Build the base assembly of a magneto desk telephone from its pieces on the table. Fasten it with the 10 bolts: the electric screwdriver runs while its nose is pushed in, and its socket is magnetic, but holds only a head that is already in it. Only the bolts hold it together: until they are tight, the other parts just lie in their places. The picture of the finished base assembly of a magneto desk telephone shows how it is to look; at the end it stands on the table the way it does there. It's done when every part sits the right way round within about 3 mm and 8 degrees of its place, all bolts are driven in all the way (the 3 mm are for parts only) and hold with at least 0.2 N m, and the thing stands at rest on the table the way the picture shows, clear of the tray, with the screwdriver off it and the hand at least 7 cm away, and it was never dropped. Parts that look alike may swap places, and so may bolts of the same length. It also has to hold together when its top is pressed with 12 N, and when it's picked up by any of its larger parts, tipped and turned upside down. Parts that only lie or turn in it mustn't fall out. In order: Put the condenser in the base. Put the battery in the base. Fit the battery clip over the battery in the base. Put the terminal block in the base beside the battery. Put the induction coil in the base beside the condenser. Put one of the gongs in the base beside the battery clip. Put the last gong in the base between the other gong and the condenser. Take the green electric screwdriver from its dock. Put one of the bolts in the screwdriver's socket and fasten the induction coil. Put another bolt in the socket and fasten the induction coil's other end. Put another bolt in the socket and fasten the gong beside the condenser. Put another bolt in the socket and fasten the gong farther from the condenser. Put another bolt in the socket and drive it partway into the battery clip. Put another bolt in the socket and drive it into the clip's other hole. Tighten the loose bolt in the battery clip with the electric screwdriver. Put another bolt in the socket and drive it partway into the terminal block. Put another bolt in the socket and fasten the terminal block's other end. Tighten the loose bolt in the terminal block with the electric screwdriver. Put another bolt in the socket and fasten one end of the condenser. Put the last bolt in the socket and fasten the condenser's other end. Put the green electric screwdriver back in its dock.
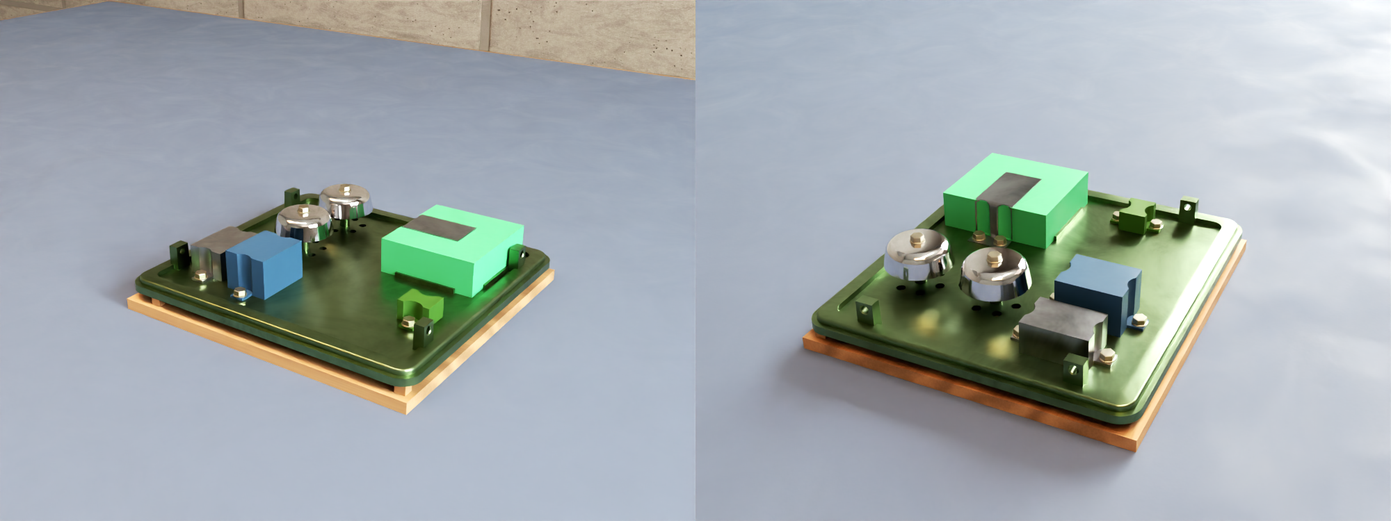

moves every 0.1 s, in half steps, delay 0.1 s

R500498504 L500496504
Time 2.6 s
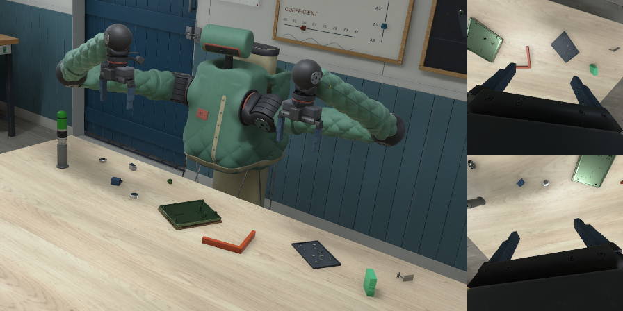C520 R416638710500600500582500442110e355636807 L560643659499600500582501442110e649642731

hold
hold
R499496503
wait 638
R500490504 L499488503
R500480504e507486491 L499478503e493478494
R499466503 L499466503e496464495
R500456504 L500456504e496452495
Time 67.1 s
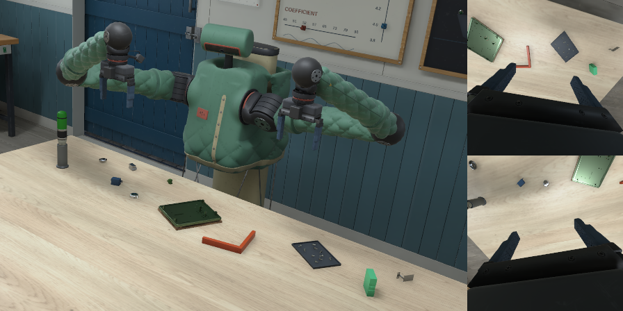C520 R415635710500600500582500442110e355635807 L560640659499600500582501442110e648641731

R500448504e507458491 L500448504e494448496
R500440504e508450488 L500438504e494438496
R501432502e508440488 L499430503e493430494
R501426502e506432489 L499426503e495424493
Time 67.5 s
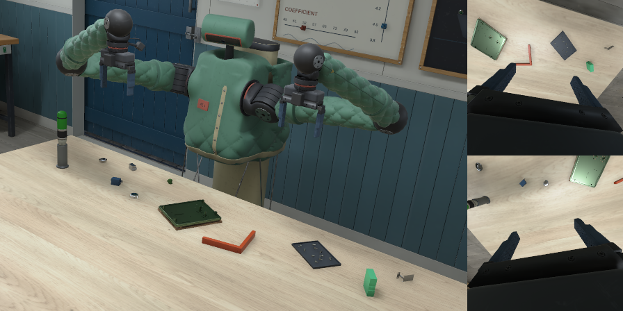C520 R415625710500600500582500442110e355625807 L560629659499600500582501442110e648631731

R500422504e504428490 L500422504e495420493
R500418504e502426488 L500418504e497416493
R500420504e500426485 L500418504e498416490
R499420503e500426483 L499420503e499418487
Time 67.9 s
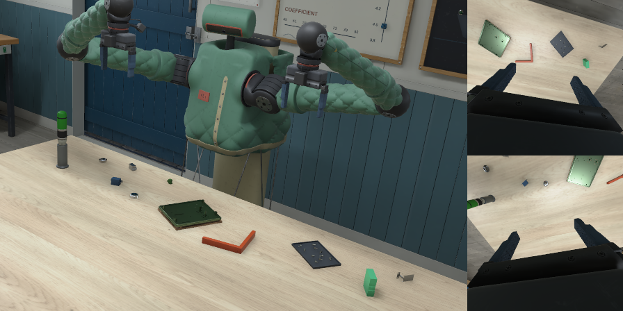C520 R416609710500600500582500442110e356610808 L560614659499600500582501442110e648616732

R499426503e495430483 L499424503e501422487
R501430502e494434481 L499428503e503424486
R502440504e492442480 L500438504e505432485
R500446504e489450479 L500448504e506442483
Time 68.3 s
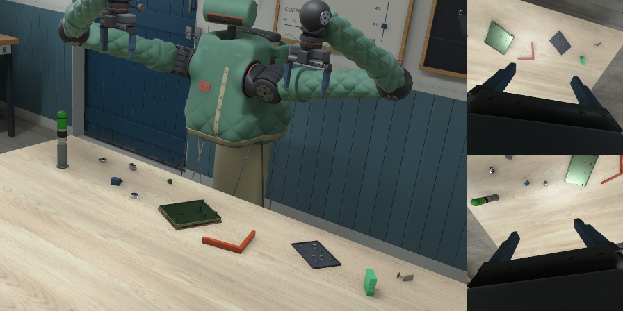C520 R416595710500600500582500442110e357595809 L560599659499600500582501442110e647601732

R499456503e488460477 L500456504e506450483
R499466503e488470477 L500466504e506458483
R500478504e489482479 L499478503e506470483
R500488504e492492480 L499488503e504484483
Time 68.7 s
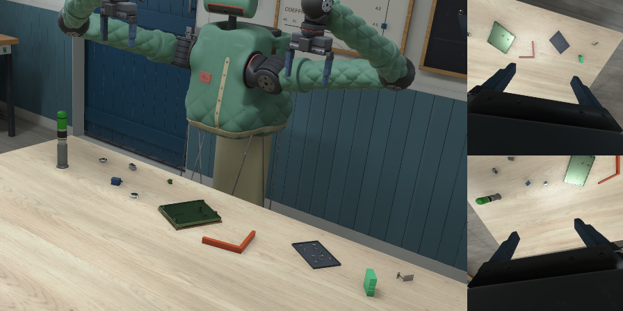C520 R415587710500600500582500442110e357586809 L560592659499600500582501442110e647593732

Re494500481
Le499494487
Re503504486
hold
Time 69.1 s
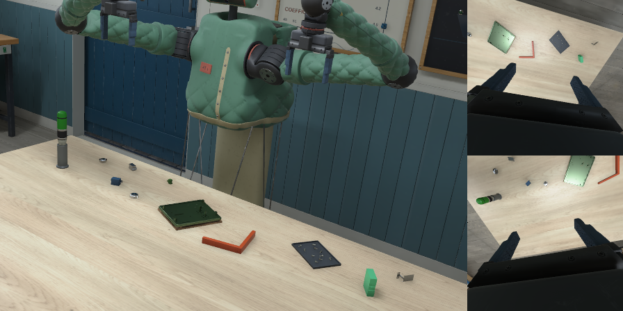C520 R416586710500600500582500442110e354584808 L560591659499600500582501442110e649590731

hold
hold
B500501500
B500504500
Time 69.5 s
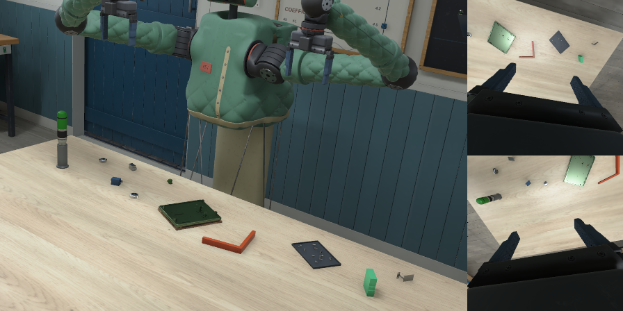C520 R416587710500600500582500442110e354585807 L560591659499600500582501442110e649591731

B500510500
B500517500
B500523500
B500529500
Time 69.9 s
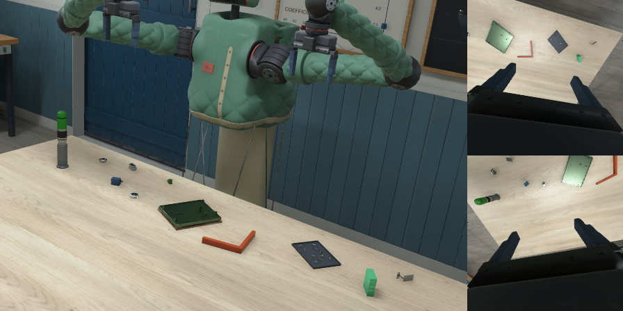C520 R419586707500600500582500442110e358585805 L564591656499600500582501442110e652591729

B500534500
B500539500
B500543500
B500546500
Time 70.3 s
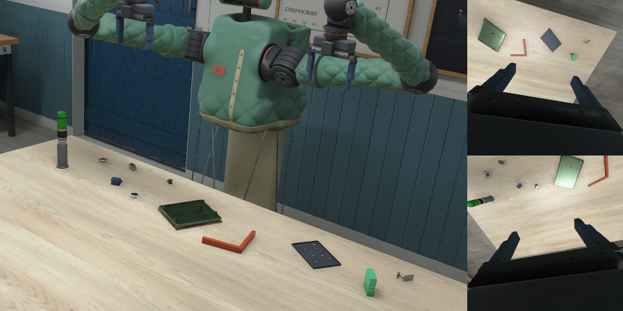C520 R432586699500600500582500442110e369585797 L576591648499600500582501442110e663591721

B500548501
L500496504 B500550501
B500550501
B500551500
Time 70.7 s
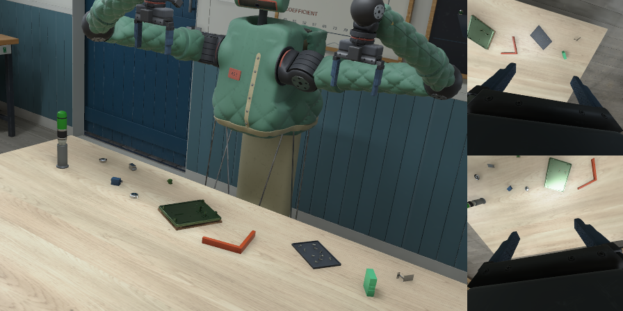C520 R448586687500600500582500442110e385585786 L593591636499600500582501443110e679591710

B500549500
B500549500
B500544501
B500540501
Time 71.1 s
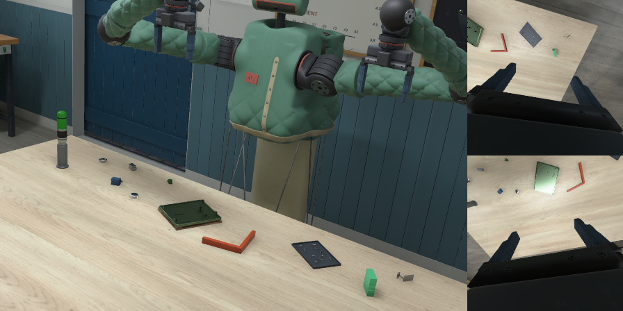C520 R465586675500600500582500442110e401585775 L609591625499600500582501443110e696591698

B500536501
B500532500
B500526500
B500520500
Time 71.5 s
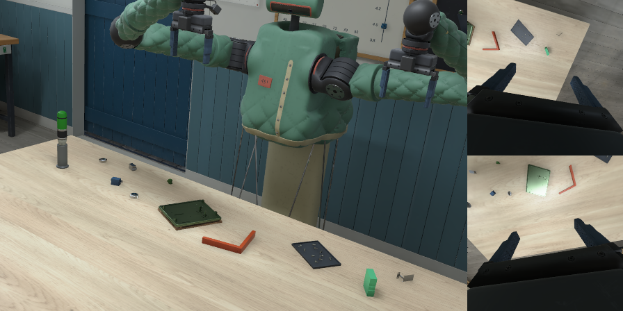C520 R476586667499600500582500443110e413585766 L621591617499600500582501443110e708591690

B500514500
B500507500
hold
hold
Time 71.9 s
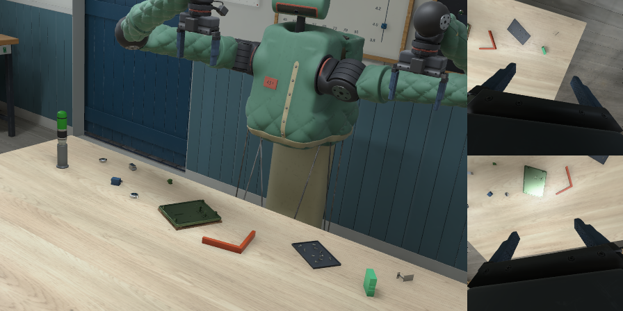C520 R481586664499600500582500443110e418585762 L626591614499600500582501443110e713591686

hold
hold
hold
hold
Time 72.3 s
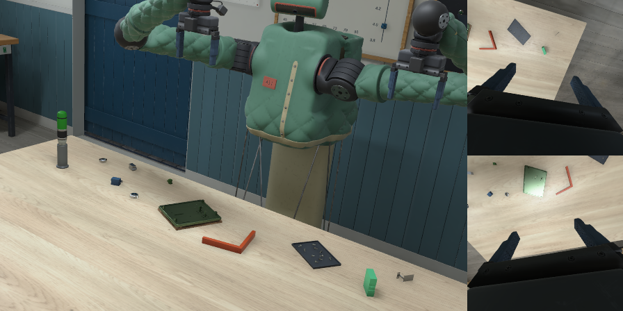C520 R480586664500600500582500443110e419585762 L625591614499600500582501443110e713591686

hold
hold
hold
hold
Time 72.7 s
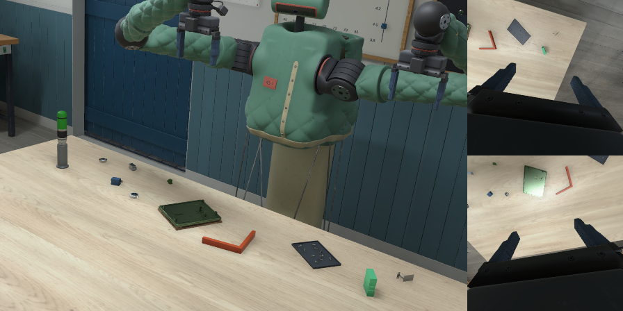C520 R480586664500600500582500443110e419585762 L625591614499600500582501443110e713591686

hold
hold
hold
hold
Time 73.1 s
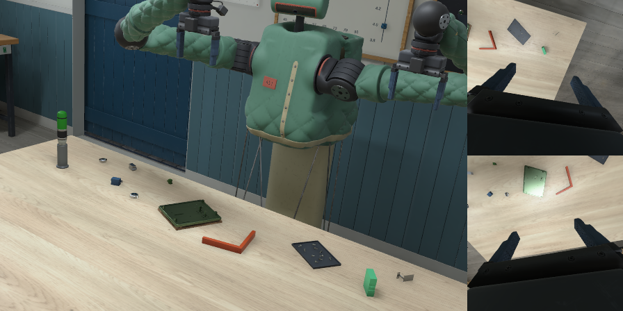C520 R480586664500600500582500443110e419585762 L625591614499600500582501443110e713591686

hold
hold
L500496504
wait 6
L495498504
L493500505
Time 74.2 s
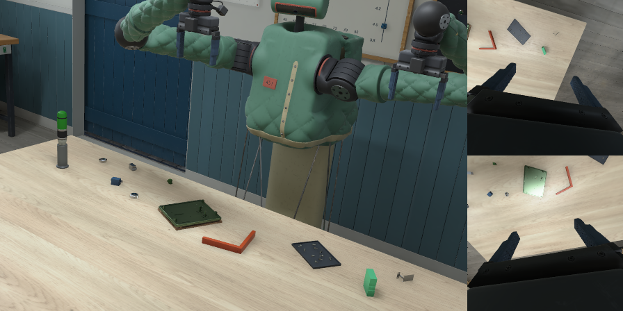C520 R480586664500600500582500443110e419585762 L625591614499600500582501443110e713591686

L490502506499502498500
L487506505499504498500
L483508507499504498500
L480510508499504498500e486500486
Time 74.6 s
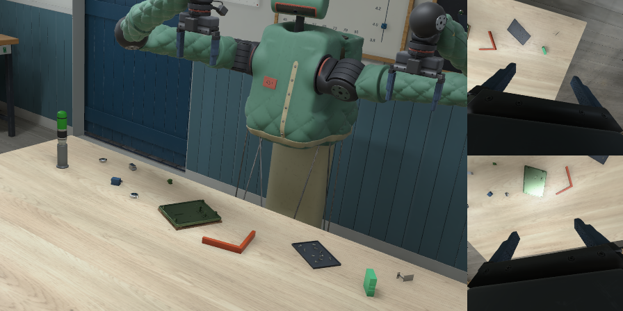C520 R480586664500600500582500443110e419585762 L624592614500600500581500442110e713591686

L476512510499504498500
L473516509499506498500
L471518509497506499500e483502483
L468520513499506496500
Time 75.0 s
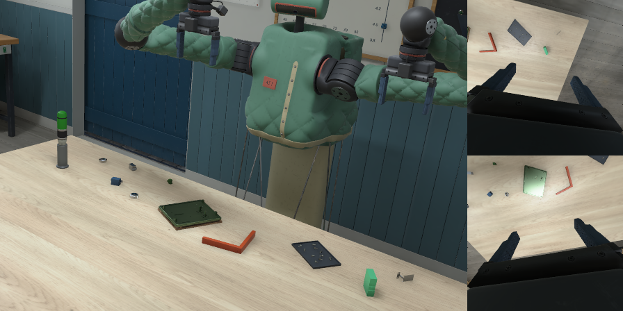C520 R480586664500600500582500443110e419585762 L619596615501600499579499439110e711591684

L467524513499508496500e479504480
L464524512499508496500
L463530515499508498500e480508478
L462528517499508498500
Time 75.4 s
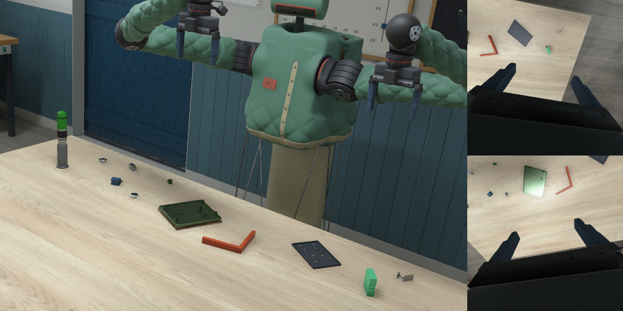C520 R480586664500600500582500443110e419585762 L612601617504600498576496435110e709592682

L460534518499510498500e478512478
L457538522499510498500
L456536520499510498500e475516476
L457534522499512498500
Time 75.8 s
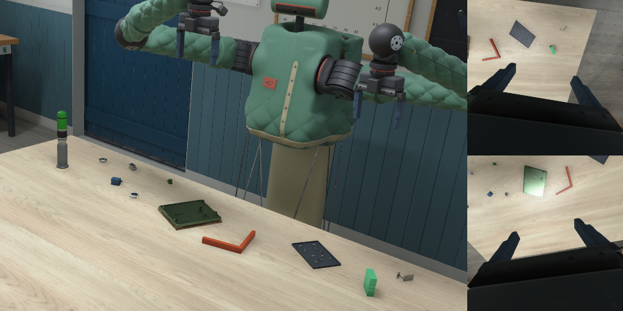C520 R480587665500600500582500443110e419585762 L604609620505600498572494430110e706595679

L458540525500512500500e476520477
L459540527500510500500
L459540527500510500500e476524477
L458540530500512500500
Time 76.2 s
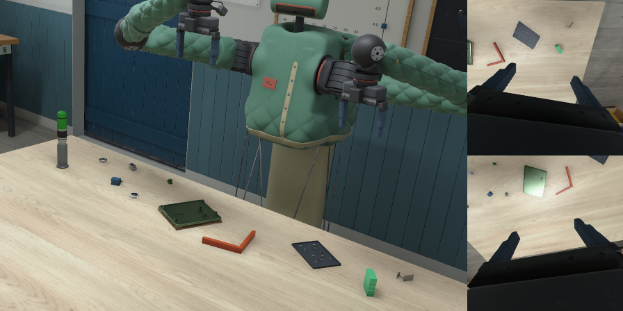C520 R480587664500600500582500443110e419585762 L596617624506600497566494425110e703598676

L461542531500512500500e478526478
L463540530501510502500
L465542531501510502500e477528481
L468540532501510502500
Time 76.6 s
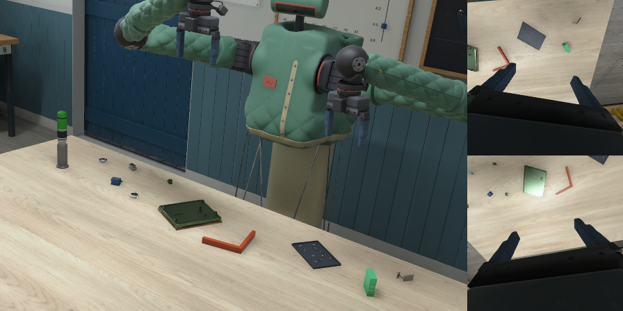C520 R480586664500600500582500443110e419584762 L587627629506600497560494420110e700602672

L467538535501512502500e478532483
Re507502491 L470532532501510502500
L473536535503510501500e481534484
Re505496491 L474530532503508503500
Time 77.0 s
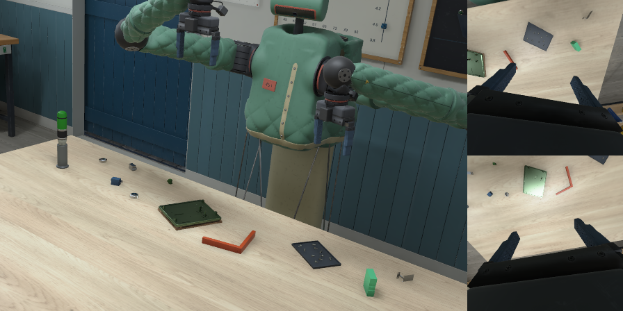C520 R480587664500600500582500443110e419586762 L581636636505600497554495416110e697607670

L477538533503508503500e481544486
Re504498490 L477524529501508504500
L480534532501508502500e484542487
Re504496490 L481520529501506504500
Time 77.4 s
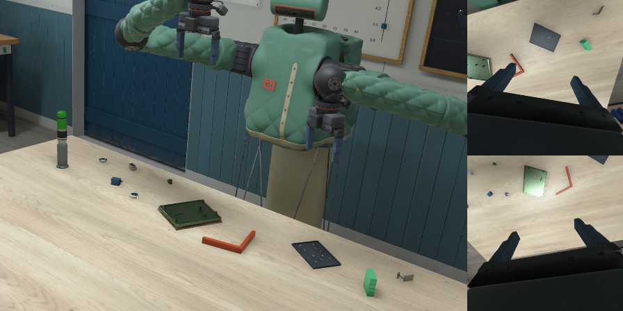C520 R480587665500600500582500443110e419586762 L576643641503600499549497413110e695612669

L486528529503506503500e486540491
Re505496491 L487514522
L489520522501504502500e486536491
Re505496491 L490508517501504502500
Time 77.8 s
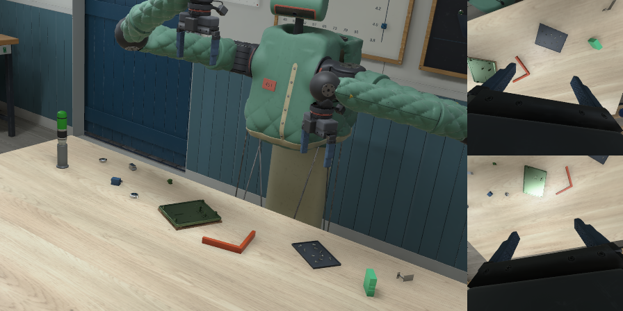C520 R480587665500600500582500443110e419586762 L573648647501600500545499411110e694616668

L492516518503504501500e489530494
L493504514
L495510515500502500500
L497502508
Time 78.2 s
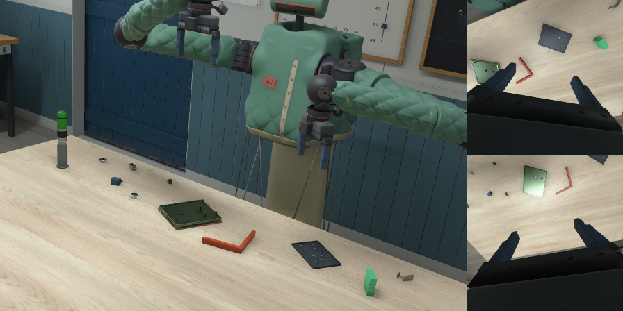C520 R480586664500600500582500443110e419584762 L571651649500600501543501410110e693619668

L498498505
hold
hold
hold
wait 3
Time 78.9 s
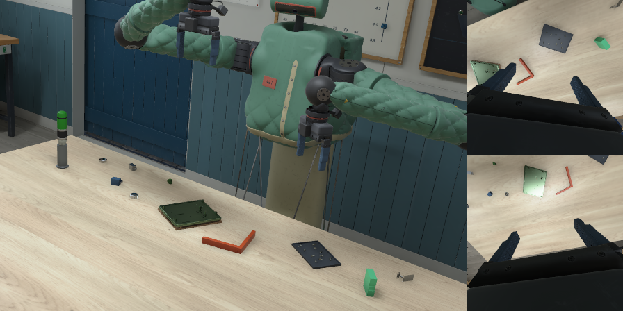C520 R480586664500600500582500443110e419584762 L571651650500600500542500409110e693619668

hold
R501498504499500498500
R506500504498502494500
R509502505498504490500e500512496
R511502506497506488500
R516502507496506484500e496508501
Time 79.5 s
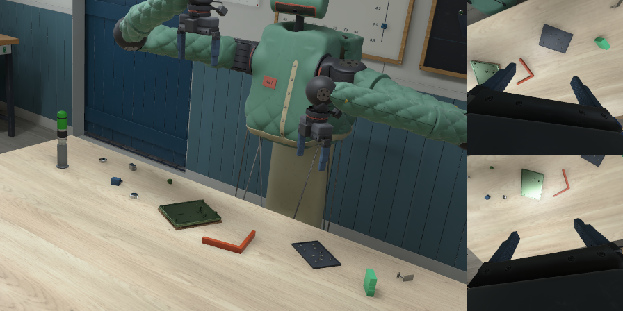C520 R481587664504600499581496441110e418585762 L571651650500600500542500409110e693619668

R522502506496506480500e495510504
R525500507497508475500e492510507
R527500509498512473500e490516508
R528498510499514470500e487516512
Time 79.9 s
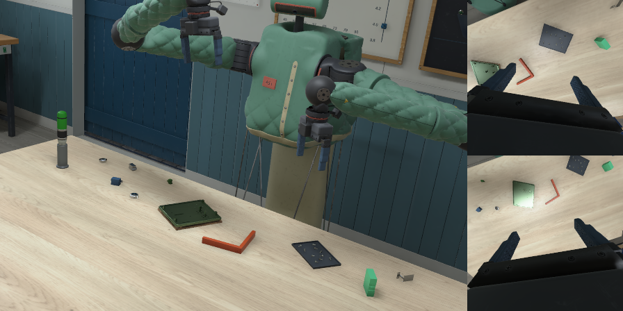C520 R486588665518598496576483437110e416586765 L571651650500600500542500409110e693620668

R533496513499516466500e486518512
R536490514500518461500e483520516
R536486516503520458500e481522518
R537480517504520455500e482524520
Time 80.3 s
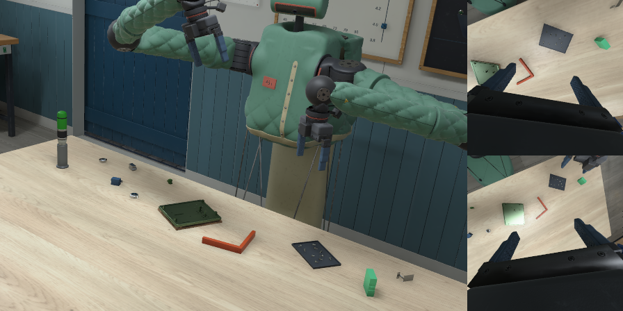C520 R493587667541591492562466429110e411588770 L571651650500600500542500409110e693620668

R540474519508524451500e479526523
R537466517511526448500e477526524
R533456519514528445500e474524528
R528450521517528441500e474528532 Le494506496
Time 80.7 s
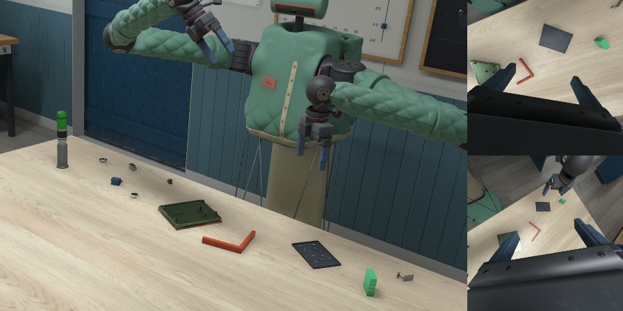C520 R501582670568573488534454418110e406591776 L571651650500600500542500409110e693620668

R519444520523530439500e477530533
R512438514528532435500e477532535
R503430512531532433500e476530538
R489428511535532432500e474530538
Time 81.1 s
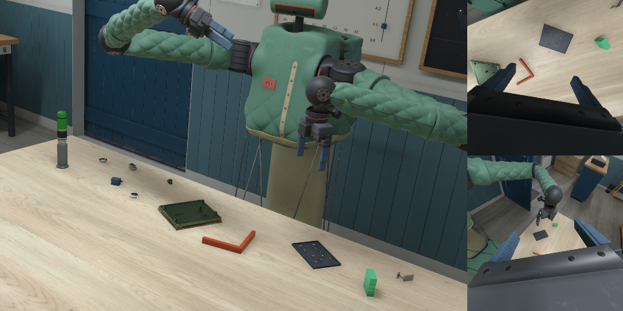C520 R505571673589541480497463407110e400595785 L571652650500600500542500409110e693621668

R478426509541532430500e476532542
R463426504546532426500e477532544 Le494502496
R449436497549532424500e478538543
R434436492551530423500e477530546
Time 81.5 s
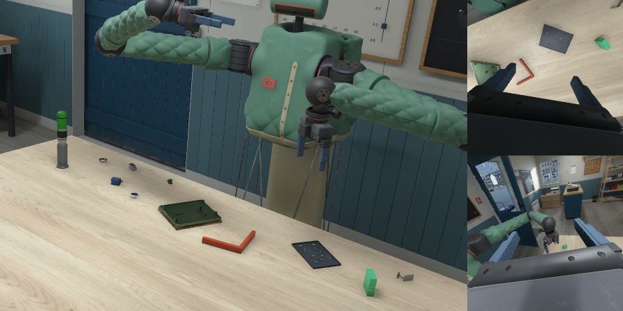C520 R499557673594503465465502406110e394600796 L571651650500600500542500409110e693621668

R423454490555530422500
R409464487557530421500e480532551
R397484485560528420500
R390498484560528418500
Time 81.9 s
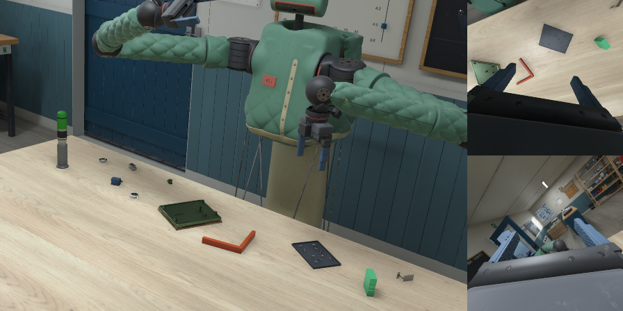C520 R483548670577474441463557426110e389604808 L571652650500600500542500409110e694619668

R389520486560526420500
R386540490560528420500
R384560495562528419500e487520559
R389580503563528421500e490522556 Le491512493
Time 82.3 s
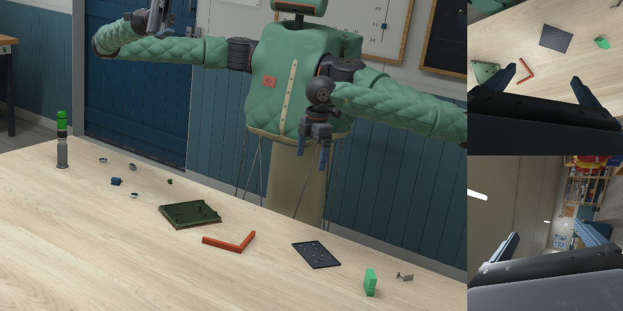C520 R460554667545469416498594465110e386608821 L571652650500600500542500409110e694619668

R396594514562528423500
R404612523561530426500
R409618536560534429500
R419630550560534435500
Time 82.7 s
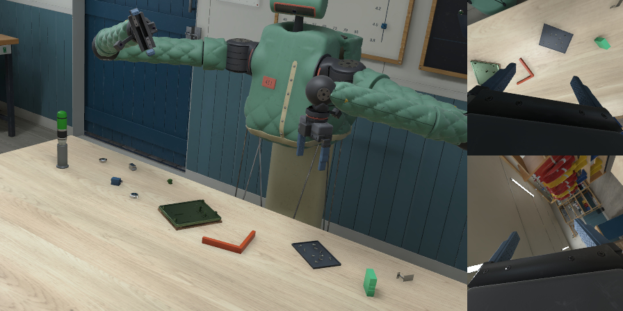C520 R439574670516493401547588501110e384613834 L571651650500600500542500409110e693620668

R428630561559534442500
R435626569557534449500
R443624577556534456500e500516543
R452616584553532461500 Le491504495
